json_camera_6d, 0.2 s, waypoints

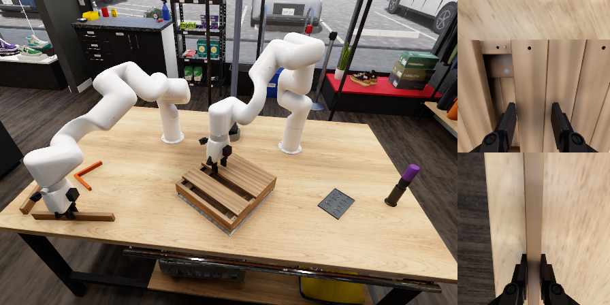R -598 225 911, -3 78 63, 1 -63 78, 15. L -41 53 1038, -2 78 63, 65 -47 60, 47. Camera 807, 3 -78 -63
{"right": {"position": [-0.598, 0.225, 0.911], "rotation": [-0.999, -0.032, -0.010, 0.012, -0.625, 0.780], "gripper": 0.015}, "left": {"position": [-0.041, 0.053, 1.038], "rotation": [-0.758, -0.423, 0.497, 0.652, -0.468, 0.596], "gripper": 0.047}}

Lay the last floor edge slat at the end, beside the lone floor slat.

{"right": {"position": [-0.598, 0.223, 0.909], "rotation": [-1.000, -0.030, -0.009, 0.012, -0.625, 0.780], "gripper": 0.000}, "left": {"position": [-0.041, 0.055, 1.038], "rotation": [-0.759, -0.421, 0.496, 0.651, -0.464, 0.602], "gripper": 0.046}}
